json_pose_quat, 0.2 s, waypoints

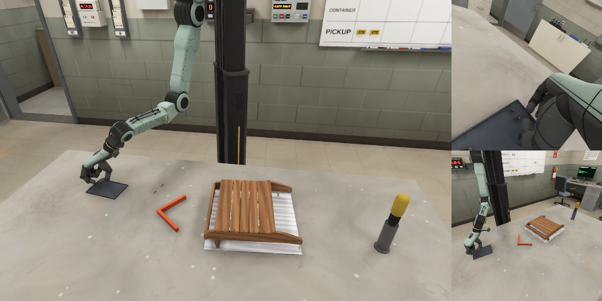R 617 312 22, 9 11 -99, 97 -22 7, 4, tips 22 40 128, 24 73 130, 8 52 89, -14 48 79. Base. Camera 409 1394 768, -28 -80 -53, -94 34 -1
{"arm": {"position": [0.617, 0.312, 0.022], "rotation": [0.015, -0.779, -0.623, -0.072], "gripper": 0.004, "thumb": [0.022, 0.040, 0.128], "index": [0.024, 0.073, 0.130], "middle": [0.008, 0.052, 0.089], "ring": [-0.014, 0.048, 0.079]}, "base": [0.000, 0.000, 0.000]}

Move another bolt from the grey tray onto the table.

{"arm": {"position": [0.617, 0.313, 0.021], "gripper": 0.003, "thumb": [0.022, 0.041, 0.128], "index": [0.024, 0.072, 0.130], "middle": [0.008, 0.053, 0.089], "ring": [-0.014, 0.048, 0.080]}}
